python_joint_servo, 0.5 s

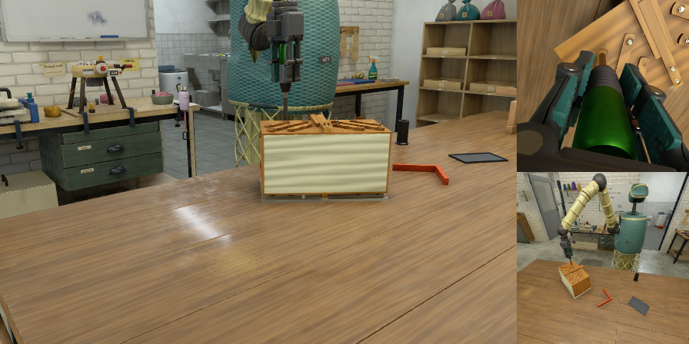R joints 150 7 -31 107 16 -46 39, 632 -525 295, -1 3 -100, 99 16 0, 29. Torso joints 627. Base. Camera 1552 -1230 387, -79 54 -29, 56 83 -1
arm.servo_j([2.619, 0.115, -0.548, 1.871, 0.272, -0.804, 0.684])
arm.gripper.move(0.029)
torso.move(0.627)
base.move(0.000, 0.000, 0.000)

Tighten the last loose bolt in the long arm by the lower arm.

arm.servo_j([2.614, 0.070, -0.517, 1.838, 0.291, -0.852, 0.727])
arm.gripper.move(0.001)
